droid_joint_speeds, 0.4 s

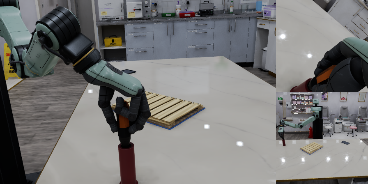R joints 44 59 57 29 -94 -50, 693 -433 167, -1 -1 -100, 97 24 -2, 19, tips 20 35 148, 31 71 149, 9 75 149, -14 52 68. Torso joints 502. Base. Camera 870 -999 445, -23 92 -32, 97 22 -5

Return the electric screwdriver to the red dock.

[0.00, -0.03, -0.02, 0.00, 0.04, -0.03, 0.96, 0.000, 0.000, 0.000, 0.000, 0.000, 0.000, 0.000, 0.000, 0.000, 0.000, 0.000, 0.000, 0.000, 0.000, 0.000, 0.000]
